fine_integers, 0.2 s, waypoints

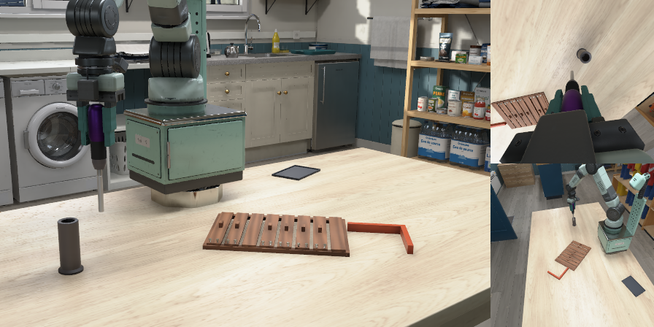R 293 -379 1016, 0 0 -100, -73 -69 1, 35. Camera 1345 -839 1243, -77 59 -24, 61 79 1
29326,-37915,101639,28817,-12392,-42,3463

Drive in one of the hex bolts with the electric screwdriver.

31757,-28948,99290,30236,-8352,-120,0
